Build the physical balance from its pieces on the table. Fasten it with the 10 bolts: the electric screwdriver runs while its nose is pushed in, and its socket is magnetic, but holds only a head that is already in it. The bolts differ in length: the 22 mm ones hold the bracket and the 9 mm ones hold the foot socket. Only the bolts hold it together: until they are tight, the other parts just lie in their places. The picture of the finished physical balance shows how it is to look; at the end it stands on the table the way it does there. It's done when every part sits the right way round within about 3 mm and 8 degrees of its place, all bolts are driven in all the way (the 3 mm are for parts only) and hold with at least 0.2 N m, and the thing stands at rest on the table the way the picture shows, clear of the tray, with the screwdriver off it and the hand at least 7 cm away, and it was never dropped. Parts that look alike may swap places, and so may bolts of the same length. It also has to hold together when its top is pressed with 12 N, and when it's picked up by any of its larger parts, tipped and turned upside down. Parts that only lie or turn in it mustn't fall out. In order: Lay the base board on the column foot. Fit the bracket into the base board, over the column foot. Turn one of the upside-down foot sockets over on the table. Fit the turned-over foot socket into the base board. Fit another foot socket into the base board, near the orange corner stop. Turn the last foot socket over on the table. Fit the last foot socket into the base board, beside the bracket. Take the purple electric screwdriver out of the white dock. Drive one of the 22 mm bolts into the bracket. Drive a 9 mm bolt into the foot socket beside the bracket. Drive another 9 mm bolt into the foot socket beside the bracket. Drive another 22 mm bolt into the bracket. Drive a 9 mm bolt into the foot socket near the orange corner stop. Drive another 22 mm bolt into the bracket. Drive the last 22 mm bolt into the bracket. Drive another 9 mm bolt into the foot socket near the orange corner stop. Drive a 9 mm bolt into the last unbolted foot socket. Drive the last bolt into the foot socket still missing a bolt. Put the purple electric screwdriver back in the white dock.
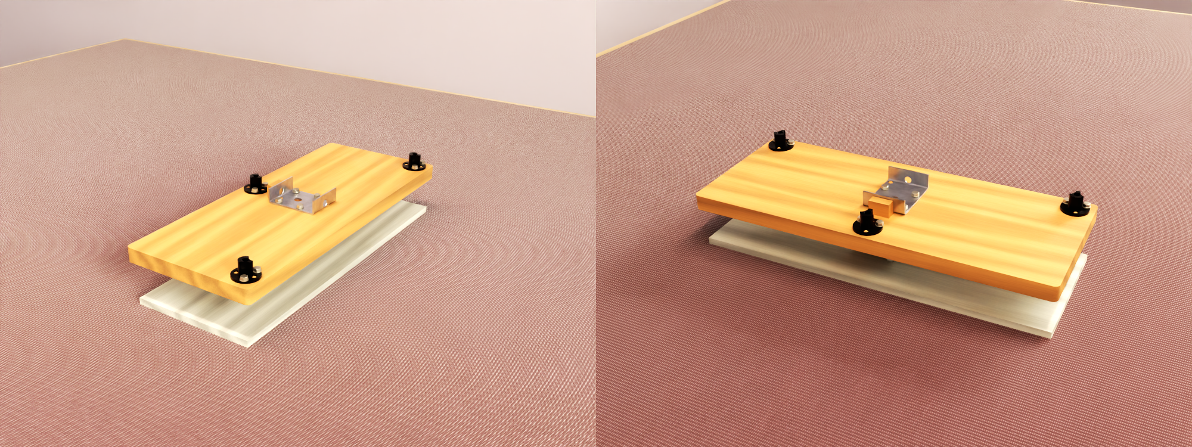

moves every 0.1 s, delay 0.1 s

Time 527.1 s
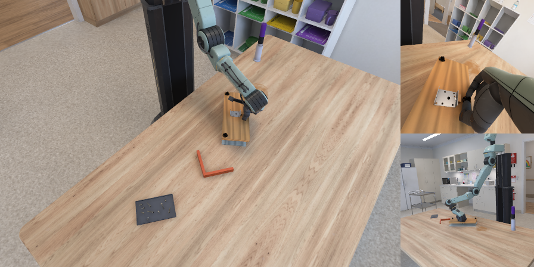C551 R556724459488599508545499589002t523539628i525569630m508553582r487549573e511646496

hold
Rt500502499i500499500
hold
Ri500499500
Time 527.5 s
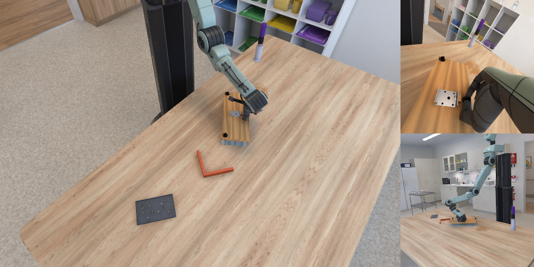C551 R556724459488599508545499589000t523541628i525568629m508553582r487549573e511646496

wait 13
Ri500499500
hold
hold
Rt500502500
hold
hold
hold
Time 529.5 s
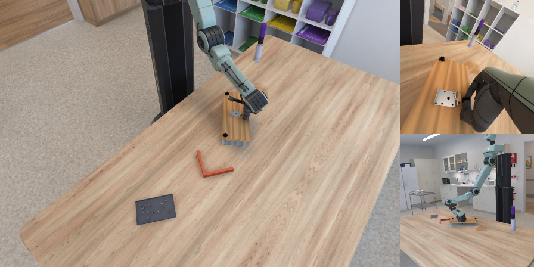C551 R556724459488599508546499589000t523542628i525567630m508553583r487549573e511646496

Ri500498500
hold
hold
Rt500502500
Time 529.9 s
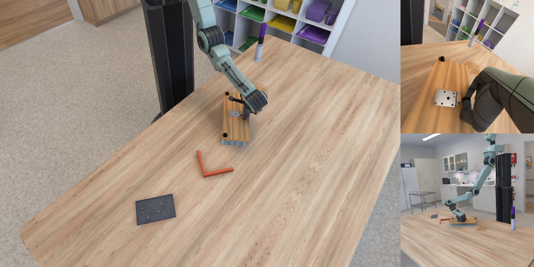C551 R556723459488599508546499589000t523542628i525567630m508553583r487549573e511646497

hold
hold
hold
hold
